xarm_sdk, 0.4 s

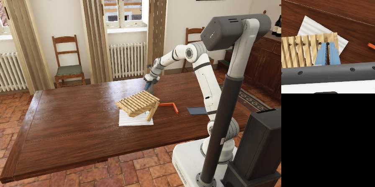R 671 199 197, 20 36 -91, 38 -89 -27, 6. Base. Camera -505 575 874, 83 -23 -50, -27 -96 0
arm.set_servo_cartesian([670.7, 199.2, 196.5, -163.8, -18.1, 17.9])
arm.set_gripper_position(45)
base.move(0.0, 0.0, 0.0)

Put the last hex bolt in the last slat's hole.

arm.set_servo_cartesian([671.3, 198.1, 194.5, -163.8, -18.6, 18.0])
arm.set_gripper_position(0)
base.move(0.0, 0.1, 0.0)
